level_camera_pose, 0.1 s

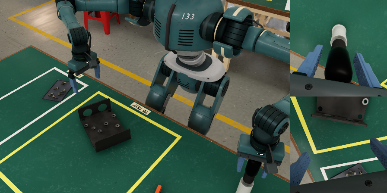R -246 707 908, 0 100 0, -62 0 -78, 110. L 299 705 484, 1 100 1, -95 0 32, 58. Base. Camera 867, -1 65 76, 100 1 0
R439677477500600500438500422110 L575676371501600501405500532058 B500500500

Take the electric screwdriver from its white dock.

L575678371501600501405500532058
